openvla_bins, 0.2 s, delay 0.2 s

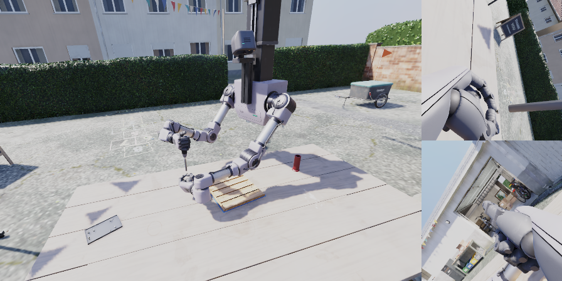R -82 -11 1008, 99 -3 -11, -9 36 -93, 0, tips 65 95 80, 21 35 64, 5 32 59, -11 30 56, -27 40 69. L -135 197 1111, 2 -48 88, 87 -42 -25, 0, tips 16 -42 108, 21 -51 110, 5 -44 66, -12 -42 59, -28 -39 53. Base. Camera 734, -5 -91 -41

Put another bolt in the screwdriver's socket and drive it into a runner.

128 128 128 128 128 128 0 128 128 128 128 128 128 128 128 128 128 128 128 128 128 128 128 128 128 128 128 128 0 128 128 128 128 128 128 128 128 129 128 129 128 128 128 128 110 119 150
